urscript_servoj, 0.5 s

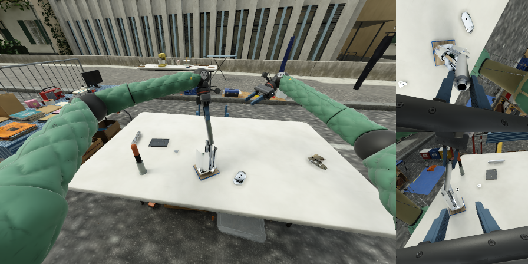R joints 83 34 -68 62 -44 96 -80, 932 -185 395, -37 78 -50, 91 42 0, 51. L joints 92 32 -84 89 -63 97 -13, 785 50 346, -36 -22 -91, -88 -24 41, 29. Torso joints 667. Base. Camera 156 11 684, 82 12 -56, 14 -99 0
servoj([1.4442, 0.5987, -1.1868, 1.0789, -0.7633, 1.6803, -1.3910]) # right
rq_move(137) # right
servoj([1.6144, 0.5530, -1.4689, 1.5554, -1.1001, 1.6927, -0.2221]) # left
rq_move(188) # left
set_torso([0.667])
set_base([0.000, 0.000, 0.0000])

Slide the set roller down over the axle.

servoj([1.6054, 0.5537, -1.4722, 1.5591, -1.1073, 1.6861, -0.2230]) # left
rq_move(254) # left
set_base([0.000, 0.000, -0.0004])
